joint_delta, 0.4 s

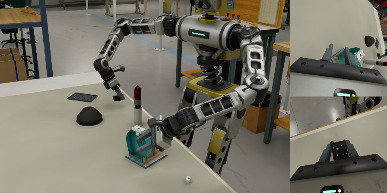R joints 72 75 -105 99 102 -77 40, 278 -365 61, -42 21 -88, 38 92 4, 46. L joints 61 37 -68 58 115 -52 -31, 613 172 132, 33 -70 -64, -58 -68 45, 35. Torso joints 438. Base. Camera 1278 920 724, -62 -68 -38, -74 67 1

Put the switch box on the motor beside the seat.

R550507569553541481453494 L527562515574573373698512 B500500500
